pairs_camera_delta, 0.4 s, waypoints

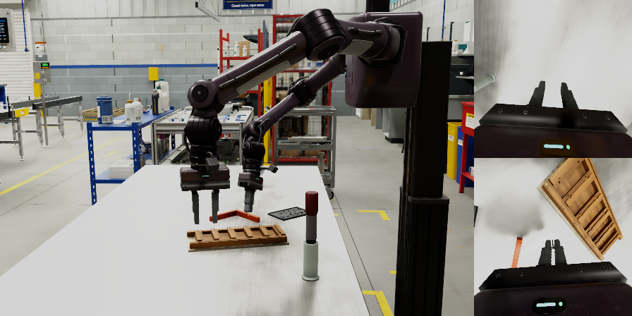R 40 179 1777, -10 98 -17, -45 -20 -87, 6. L -73 141 1184, 1 98 19, -98 4 -17, 31. Base. Camera 1336, -1 -98 -19

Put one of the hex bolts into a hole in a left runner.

R: position x=-55 y=+11 z=-74 rotation rx=+13.8 ry=-13.5 rz=+19.2 grip=-6 | L: position x=+0 y=+0 z=+0 rotation rx=+0.0 ry=+0.0 rz=+0.2 | base forward=+0 left=-1 turn_left=+0.0
